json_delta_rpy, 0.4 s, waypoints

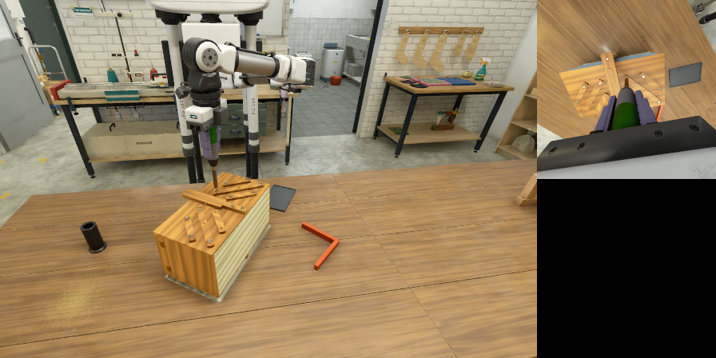R 695 -12 1068, 0 0 -100, -86 50 0, 31. Base. Camera 1335 30 1380, -83 14 -54, 15 99 2

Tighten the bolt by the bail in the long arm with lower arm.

{"arm": {"position": {"x": 0.2, "y": 1.7, "z": -19.2}, "grip": 0.00}}
